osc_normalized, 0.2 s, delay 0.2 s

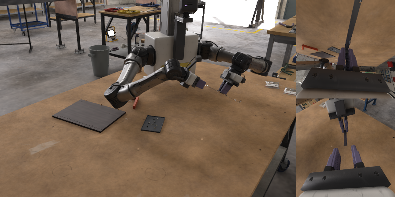R 500 -91 214, 0 87 -50, 100 0 1, 32. L 501 55 153, 0 -50 -87, 100 0 0, 7. Base. Camera 1528 -790 705, -83 35 -43, 38 93 2

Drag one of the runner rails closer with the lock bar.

[-0.004, 0.039, -0.028, 0.000, 0.000, 0.000, 0.32, 0.000, 0.000, 0.000, 0.000, 0.000, 0.000, 1.00, 0.000, 0.000, 0.000]
